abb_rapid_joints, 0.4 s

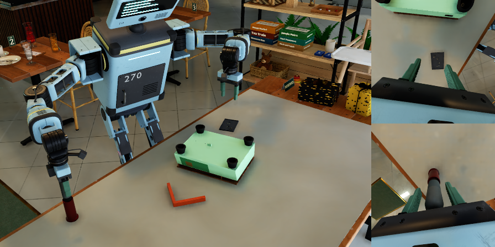R joints 101 62 -80 61 -95 86 -87, 538 -569 148, -1 0 -100, 100 -8 -1, 60. L joints 111 60 -83 116 -89 95 -15, 440 288 229, 0 0 -100, -94 -33 0, 60. Torso joints 439. Base. Camera 1729 -794 1060, -73 47 -51, 56 83 -4
T_ROB_R: MoveAbsJ [100.7,61.7,-80.5,60.7,-94.5,86.4,-86.9], vmax, fine, tool0;
T_ROB_R: g_MoveTo 59.6;
T_ROB_L: MoveAbsJ [110.9,60.1,-83.4,116.3,-88.6,94.8,-14.5], vmax, fine, tool0;
T_ROB_L: g_MoveTo 59.7;
Set_torso [438.8];
Set_base [0.0,0.0,0.0];

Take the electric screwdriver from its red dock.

T_ROB_R: MoveAbsJ [100.2,61.8,-80.5,60.5,-94.3,85.7,-87.1], vmax, fine, tool0;
T_ROB_R: g_MoveTo 19.6;
T_ROB_L: MoveAbsJ [111.5,60.2,-84.6,116.3,-88.6,94.1,-14.6], vmax, fine, tool0;
Set_torso [440.6];
Set_base [0.0,0.1,0.0];
